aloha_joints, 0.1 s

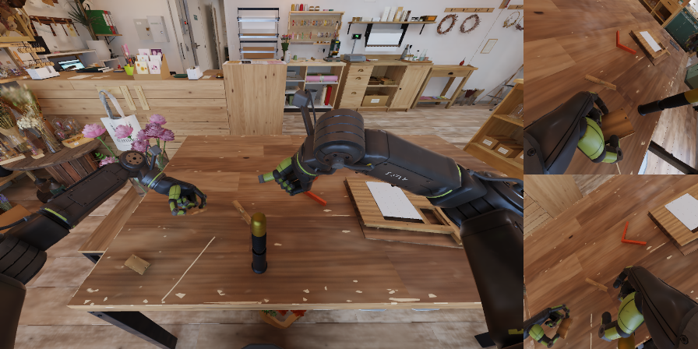R joints 87 34 -64 122 -109 93 -30, 445 -19 258, 16 76 -63, 61 -58 -54, 32, tips 16 14 108, 16 79 109, 6 44 74, -10 40 65, -22 39 59. L joints 65 49 -61 73 120 -87 12, 459 205 122, -72 -49 -49, -69 57 45, 28, tips 16 -18 107, 16 -77 108, 6 -45 63, -10 -42 56, -22 -42 51. Torso joints 326. Base. Head 0 38. Camera 109 0 547, 78 -1 -62, -1 -100 0
[1.138, 0.858, -1.072, 1.279, 2.097, -1.524, 0.217, 0.29, 0.016, -0.018, 0.107, 0.016, -0.077, 0.108, 0.006, -0.045, 0.063, -0.010, -0.042, 0.056, -0.022, -0.042, 0.051, 1.519, 0.596, -1.122, 2.128, -1.896, 1.630, -0.521, 0.34, 0.016, 0.014, 0.108, 0.016, 0.079, 0.109, 0.006, 0.044, 0.074, -0.010, 0.040, 0.065, -0.022, 0.039, 0.059, 0.326, 0.000, 0.000, 0.000, -0.007, 0.669]

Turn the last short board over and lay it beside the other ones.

[1.136, 0.855, -1.082, 1.323, 2.125, -1.496, 0.409, 0.13, 0.016, -0.024, 0.105, 0.018, -0.070, 0.106, 0.006, -0.045, 0.063, -0.011, -0.042, 0.057, -0.021, -0.041, 0.051, 1.481, 0.603, -1.106, 2.110, -1.891, 1.621, -0.402, 0.34, 0.015, 0.014, 0.108, 0.015, 0.080, 0.109, 0.006, 0.044, 0.074, -0.010, 0.040, 0.065, -0.021, 0.039, 0.059, 0.326, 0.000, 0.000, 0.000, -0.007, 0.670]
